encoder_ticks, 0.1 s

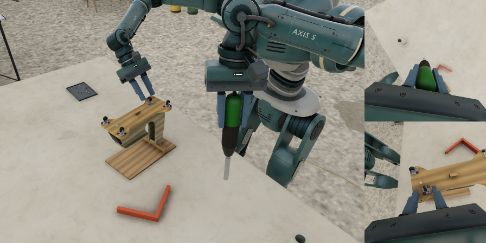R joints 92 62 -107 98 -56 66 -78, 424 -227 211, -15 54 -83, 98 21 -4, 34. L joints 111 43 -91 86 97 -106 97, 510 264 424, 7 12 -99, 82 -58 -1, 34. Torso joints 449. Base. Camera 896 612 800, -48 -64 -60, -80 60 0
3094,2756,827,3168,1412,2797,1166,34,3315,2539,1011,3022,3146,843,3148,34,449,0,0,2048

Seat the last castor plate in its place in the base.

3194,2705,773,3280,1184,2819,1427,34,3316,2538,1011,3022,3147,842,3148,0,449,0,0,2048
